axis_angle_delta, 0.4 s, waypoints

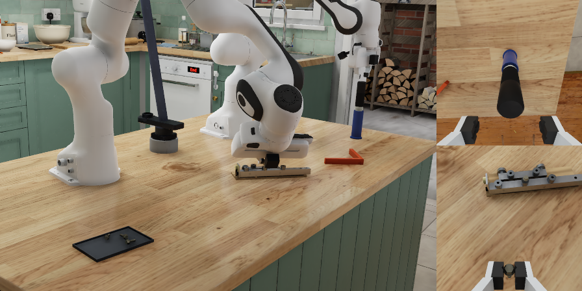R 519 -155 870, -47 49 -73, 72 69 -1, 11. L 430 666 1015, 0 0 -100, 5 100 0, 62. Camera 1260 -1361 1295, -58 77 -27, 79 61 3

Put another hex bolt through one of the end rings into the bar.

right position: -3.1 15.0 -1.5; rotation: 0.75 0.62 -0.22 15.5; gripper: 0.0
left position: 0.0 0.0 0.0
